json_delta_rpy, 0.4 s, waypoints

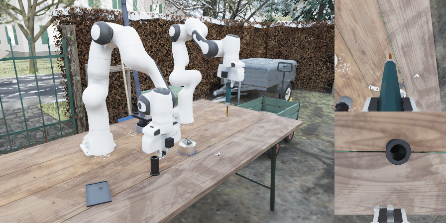R 534 -312 898, 1 1 -100, -1 100 1, 7. L 461 305 1108, 0 -1 -100, 95 -31 0, 28. Camera 1232 -954 1387, -69 66 -30, 69 72 0

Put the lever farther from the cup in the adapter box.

{"right": {"position": {"x": -11.0, "y": 97.6, "z": -3.2}, "rotation": {"roll": 0.2, "pitch": -0.2, "yaw": 24.0}, "grip": 0.00}, "left": {"position": {"x": 0.1, "y": -0.1, "z": 0.9}, "grip": 0.00}}
